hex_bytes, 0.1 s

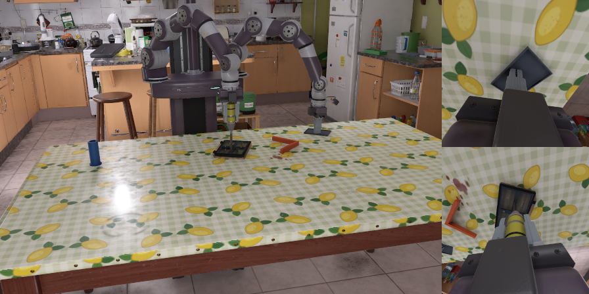R 28 447 1637, 0 100 0, -98 0 -19, 36. L 439 587 1891, -1 100 0, -12 0 99, 2. Base. Camera 602, -1 33 94, 100 3 0

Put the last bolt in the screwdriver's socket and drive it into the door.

7F97FE80C800800800B66800800800800800800FFF800800800
